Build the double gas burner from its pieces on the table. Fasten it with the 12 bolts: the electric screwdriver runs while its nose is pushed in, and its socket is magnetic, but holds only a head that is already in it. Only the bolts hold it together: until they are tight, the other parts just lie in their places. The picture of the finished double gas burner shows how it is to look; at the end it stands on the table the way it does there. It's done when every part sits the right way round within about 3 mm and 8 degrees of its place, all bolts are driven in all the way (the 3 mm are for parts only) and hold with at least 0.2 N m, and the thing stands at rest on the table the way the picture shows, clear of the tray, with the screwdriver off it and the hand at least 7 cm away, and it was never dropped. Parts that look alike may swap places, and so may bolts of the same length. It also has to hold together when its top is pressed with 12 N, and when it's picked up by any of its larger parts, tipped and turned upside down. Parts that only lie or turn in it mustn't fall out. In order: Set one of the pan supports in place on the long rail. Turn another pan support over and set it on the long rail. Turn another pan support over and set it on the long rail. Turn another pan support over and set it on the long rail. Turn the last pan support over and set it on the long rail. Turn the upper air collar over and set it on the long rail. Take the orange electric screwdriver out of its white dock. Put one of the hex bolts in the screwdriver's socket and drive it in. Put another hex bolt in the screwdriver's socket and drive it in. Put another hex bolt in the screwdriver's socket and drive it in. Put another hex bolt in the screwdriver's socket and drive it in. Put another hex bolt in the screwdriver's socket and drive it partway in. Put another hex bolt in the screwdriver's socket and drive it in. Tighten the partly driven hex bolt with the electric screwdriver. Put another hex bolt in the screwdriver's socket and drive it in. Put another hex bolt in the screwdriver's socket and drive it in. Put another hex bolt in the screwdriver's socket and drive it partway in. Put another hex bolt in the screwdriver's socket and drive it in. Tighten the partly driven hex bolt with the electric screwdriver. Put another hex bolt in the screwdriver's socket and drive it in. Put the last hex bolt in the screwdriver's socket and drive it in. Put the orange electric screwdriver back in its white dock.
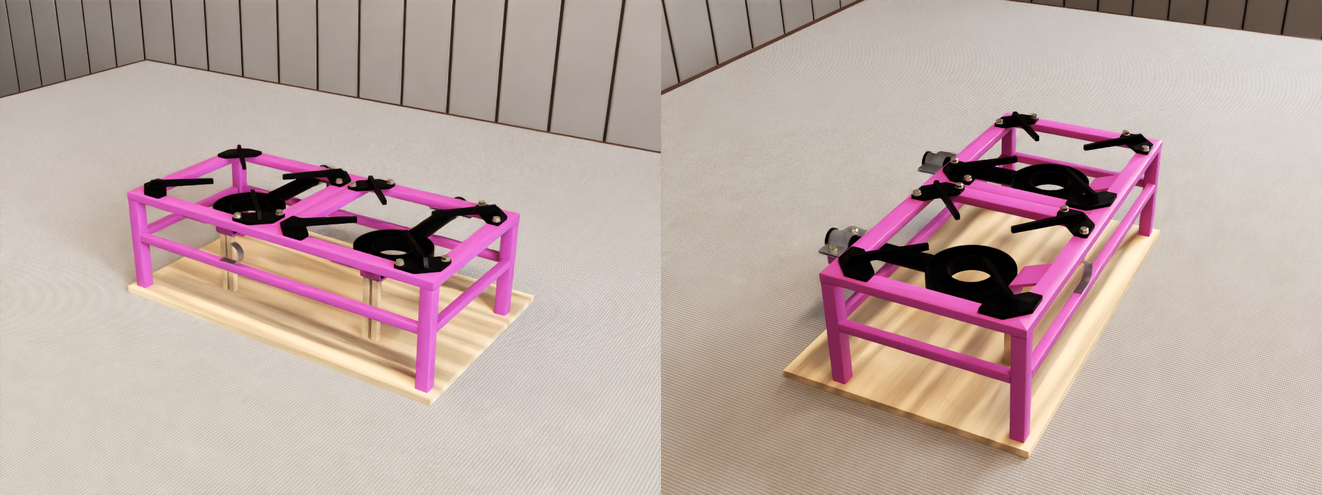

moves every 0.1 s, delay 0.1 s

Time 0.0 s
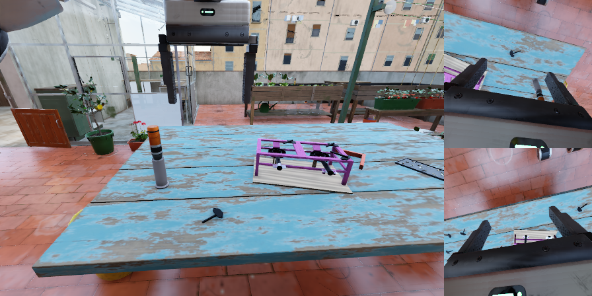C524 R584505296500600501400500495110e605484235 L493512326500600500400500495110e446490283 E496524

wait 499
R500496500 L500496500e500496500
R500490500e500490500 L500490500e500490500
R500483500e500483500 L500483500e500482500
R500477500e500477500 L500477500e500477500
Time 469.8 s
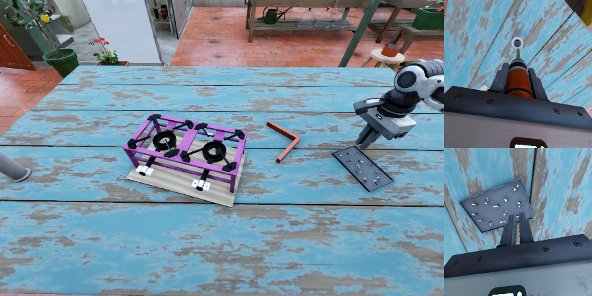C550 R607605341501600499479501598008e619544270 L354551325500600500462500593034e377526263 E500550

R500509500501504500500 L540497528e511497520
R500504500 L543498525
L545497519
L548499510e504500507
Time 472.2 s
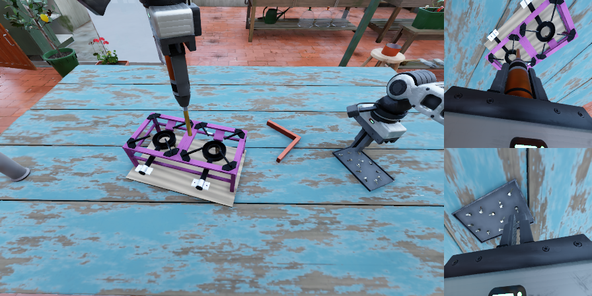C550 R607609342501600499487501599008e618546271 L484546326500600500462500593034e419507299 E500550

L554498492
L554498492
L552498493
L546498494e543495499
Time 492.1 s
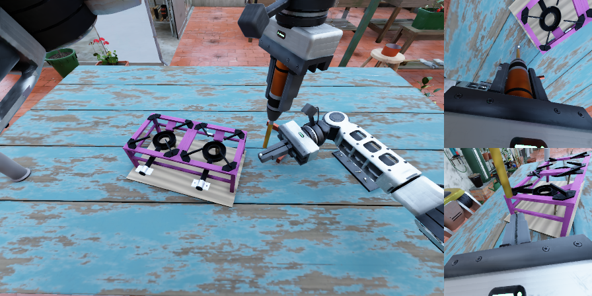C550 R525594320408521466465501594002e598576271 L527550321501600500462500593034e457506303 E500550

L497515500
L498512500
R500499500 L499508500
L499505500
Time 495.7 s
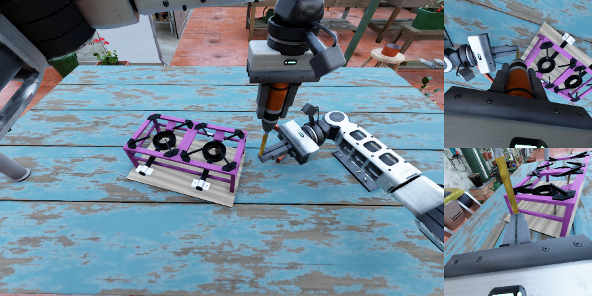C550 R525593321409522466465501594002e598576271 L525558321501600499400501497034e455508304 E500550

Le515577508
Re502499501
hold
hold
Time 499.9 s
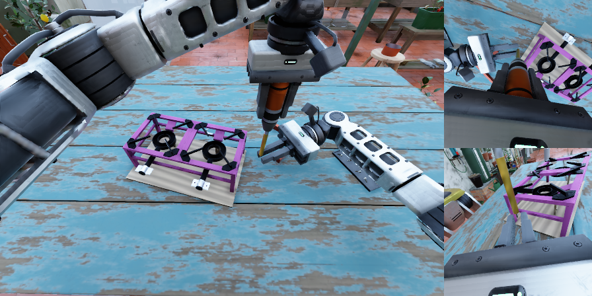C550 R525593321408521466465501594013e599576271 L525558321501600500400501497034e458527306 E500550

R501499500
R504498501501500500500 L499495500
R508498502502500500496 L498491501e498491500
R513499504506499499500 L493485503e493483500
R518500505512497499500 L487481507e487478500
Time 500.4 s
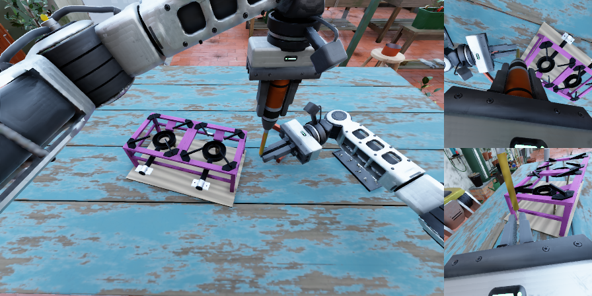C550 R527593321408522466465499594007e599575271 L525556321501600500400501497034e458525306 E500550

R523502505520494498500 L477480511e479475500
R525504504527492497500 L469482515e471474499
R526506503532489497500 L462488518e465475498
R526506503534487496500 L458493521e463475495
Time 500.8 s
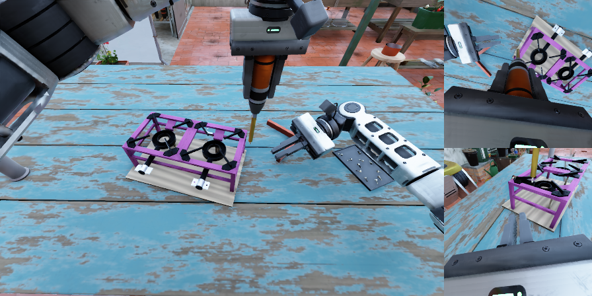C550 R535591322412533467458475587007e601569270 L515546324501600500400501496034e448512305 E500550

R526507504534485496500 L457498522e465483494
R526508504534483496500 L457500524
R526506504533481495500 L457500525
R526506504531479494500 L456502525
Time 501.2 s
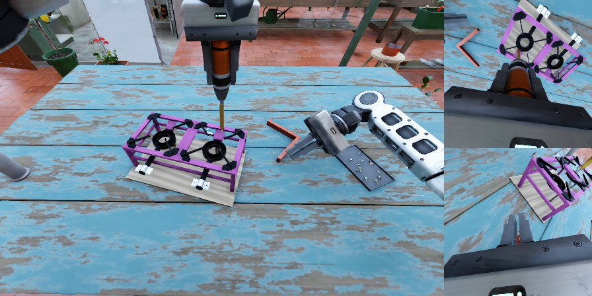C550 R548596325421554470440441554007e607568270 L498547335501600500400501497034e434509304 E500550

R527505505530478494500 L455502525
R527506505529476494500 L455501524e477501494
R528506505528475493500 L455500523
R528506505526474493500 L456500522
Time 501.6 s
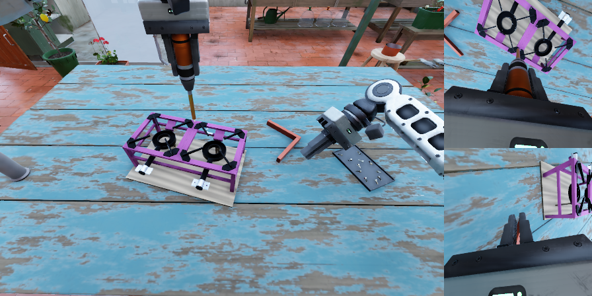C550 R559599327436572476425434503007e610564270 L479549346501600500400501497034e424511302 E500550

R528505505525472492500 L457501522
R528505505523471492500 L460501522
R529506504521470491500 L467503519
R530506504520469490500 L474505515
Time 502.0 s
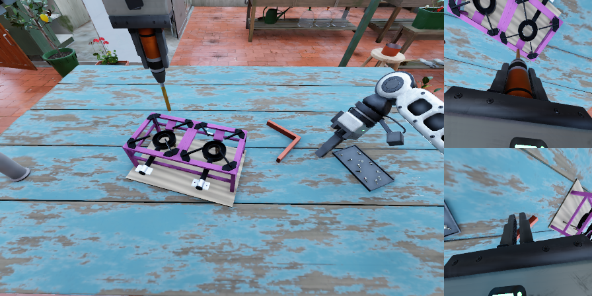C550 R571601329453587482429451450007e613561268 L460549356501600500400501497034e417512300 E500550

R529504504518468490500 L482506510
R528504504516467490500 L489506505
R528504505515467489500 L496504502
R529505505513467488500 L500502501
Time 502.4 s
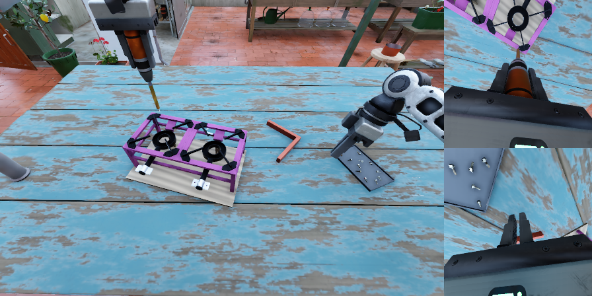C550 R584603331473596489457478412007e616557267 L452552360501600500400501497034e416514300 E500550

R528505504510468488500 L501501500
R524506504508470488500
R519507503506477490500
R513508502504484493500
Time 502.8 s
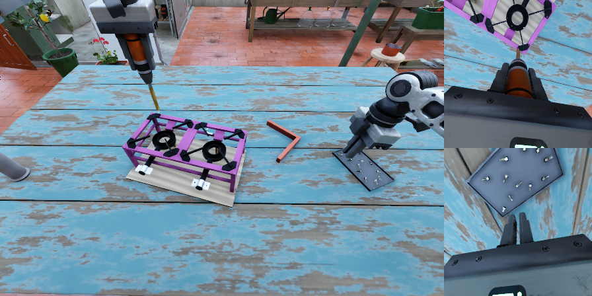C550 R595605333493600497500497400007e618554265 L452553361500600500400500497034e416515300 E500550

R507507501502491496500
R503505500501496498500
R501502500500499500500
hold
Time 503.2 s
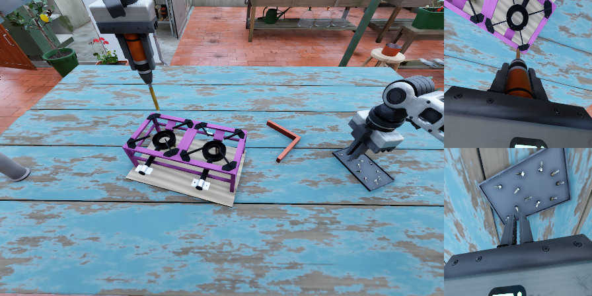C550 R599608333501600500516500401007e619554264 L452553361501600500400501497034e416515300 E500550

hold
hold
hold
hold
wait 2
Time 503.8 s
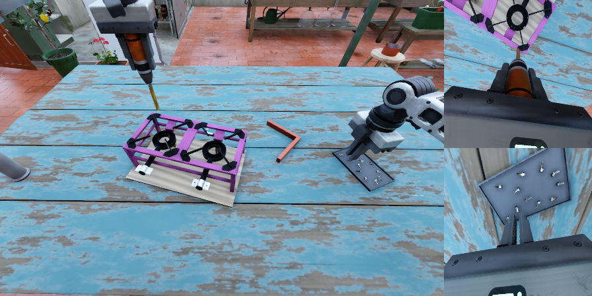C550 R599608333500600500516500401007e619554264 L452553361501600500400501497034e416515300 E500550

hold
hold
hold
hold
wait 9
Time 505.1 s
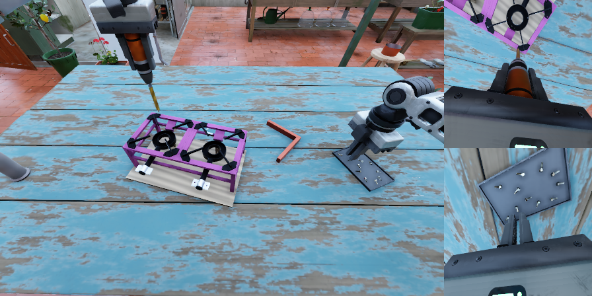C550 R599608333500600500516500401007e619554264 L452553361501600500400501497034e416515300 E500550

hold
hold
hold
hold
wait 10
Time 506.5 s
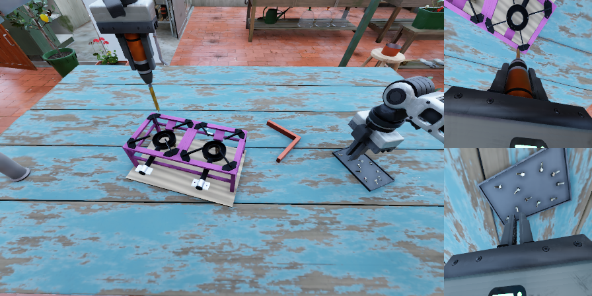C550 R599608333500600500516500401007e619554264 L452553361501600500400501497034e416515300 E500550

hold
hold
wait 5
L500500499
L500502499
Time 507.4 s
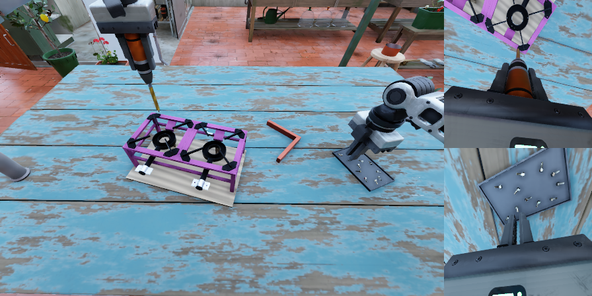C550 R599608333500600500516500401007e619554264 L452553361501600500400501497034e416515300 E500550

L499504499
L499505499
L500504499
hold
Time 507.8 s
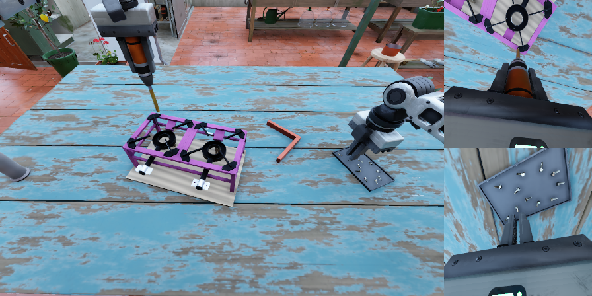C550 R599608333500600500516500401007e619554264 L452555360501600500400501497034e415516300 E500550

hold
hold
hold
Le501505501
Re501497500
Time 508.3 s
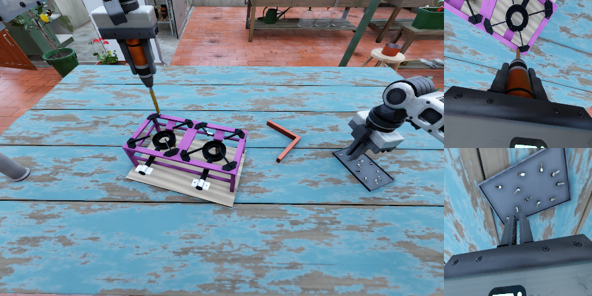C550 R599608333500600500516500401007e619554264 L452556360501600500400501497034e415516300 E500550

R500500500
hold
hold
hold
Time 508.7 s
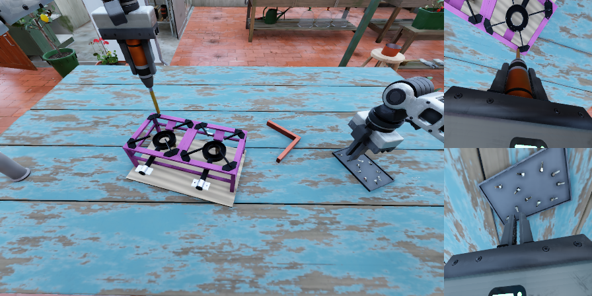C550 R599609333500600500516500401007e619554264 L452556360501600500400501497034e415517300 E500550

hold
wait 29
L500500500
L500501501
L500502501
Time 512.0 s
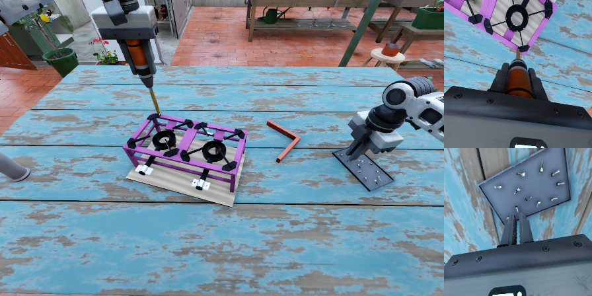C550 R599609333500600500516500401007e619554264 L452556360501600500400501497034e415517300 E500550

L500502500
hold
hold
hold
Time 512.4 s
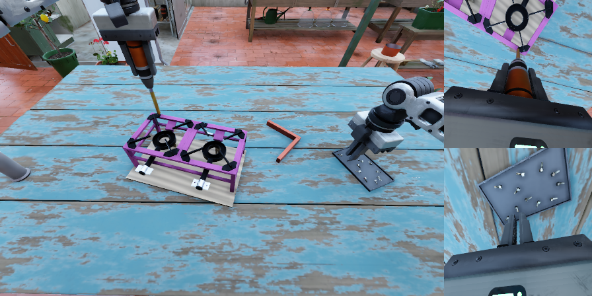C550 R599609333500600500516500401007e619554264 L452557360500600500400500497034e415517300 E500550

hold
Le501511502
hold
hold
hold
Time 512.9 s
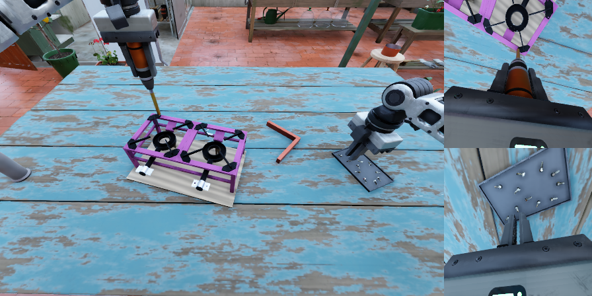C550 R599609333500600500516500401007e619554264 L452557360501600500400501497034e415521301 E500550

hold
hold
hold
hold
hold
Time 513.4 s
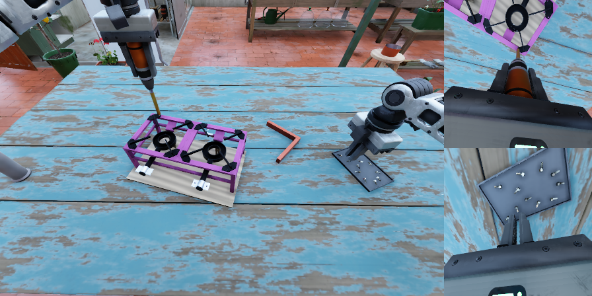C550 R599609333500600500516500401007e619554264 L452557360501600500400501497034e415521301 E500550

hold
hold
hold
hold
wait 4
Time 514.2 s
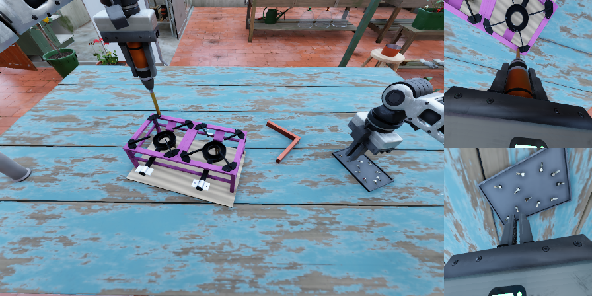C550 R599609333500600500516500401007e619554264 L452557360501600500400501497034e415521301 E500550

hold
hold
hold
hold
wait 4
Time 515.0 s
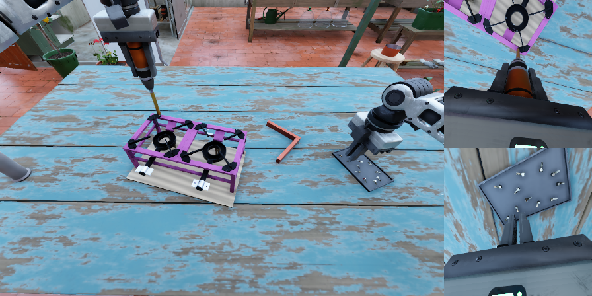C550 R599609333500600500516500401007e619554264 L452557360501600500400501497034e415521301 E500550

hold
hold
hold
hold
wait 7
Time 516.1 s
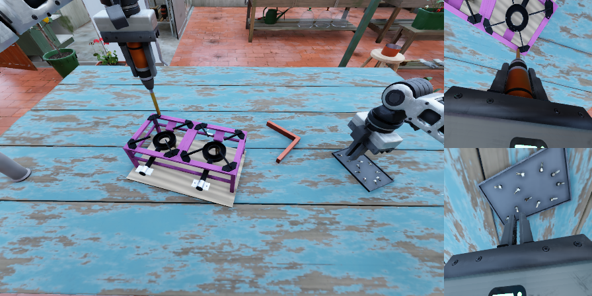C550 R599609333500600500516500401007e619554264 L452557360501600500400501497034e415521301 E500550

hold
L500501500
L500504500
L500505501
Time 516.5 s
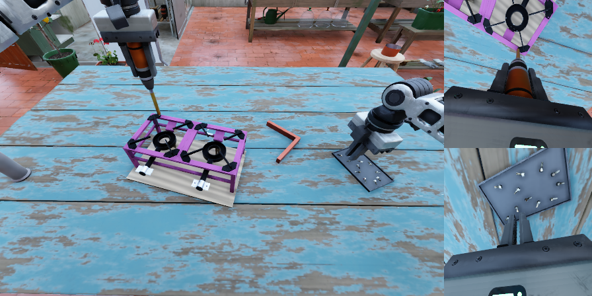C550 R599609333500600500516500401007e619554264 L452557360500600500400500497034e415521301 E500550

L500505501
hold
hold
hold
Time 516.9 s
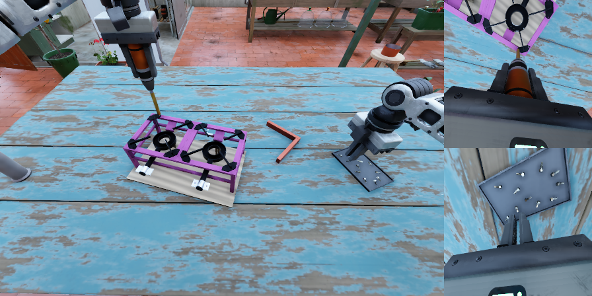C550 R599609333500600500516500401007e619554264 L452558360500600500400500497034e415521301 E500550

hold
L500504500
hold
hold
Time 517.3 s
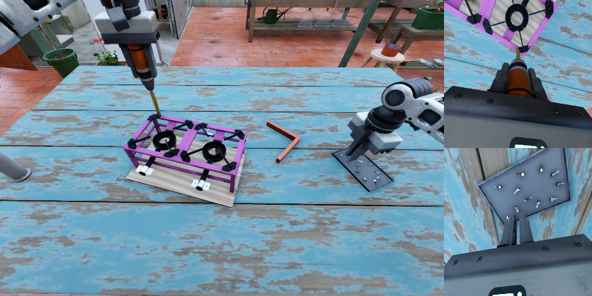C550 R599609333500600500516500401007e619554264 L452558360500600500400500497034e415521301 E500550

hold
L500504501
hold
L500505501
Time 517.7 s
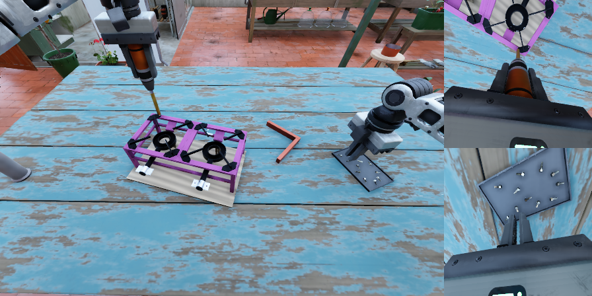C550 R599609333500600500516500401007e619554264 L452558360500600500400500497034e415521301 E500550

hold
L500504500
hold
hold
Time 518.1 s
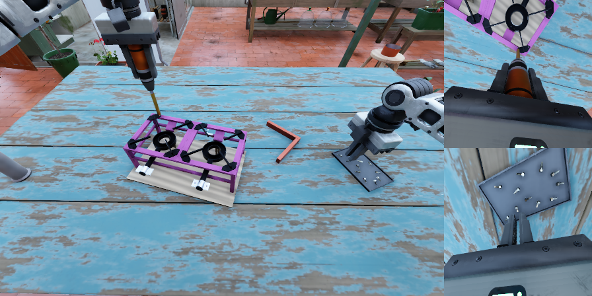C550 R599609333500600500516500401007e619554264 L452558360500600500400500497034e415521301 E500550

hold
hold
hold
hold
